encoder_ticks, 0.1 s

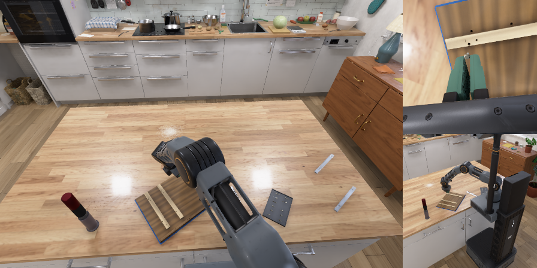R joints -29 65 71 -28 46 105, 583 223 71, 19 -28 -94, -83 -56 0, 6. Torso joints 555. Base. Camera 23 161 829, 73 -5 -68, -7 -100 0
1713,2783,2852,1734,2575,3237,6,555,0,0,2048

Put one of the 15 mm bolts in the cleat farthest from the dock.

1713,2786,2849,1733,2574,3237,0,555,0,0,2048
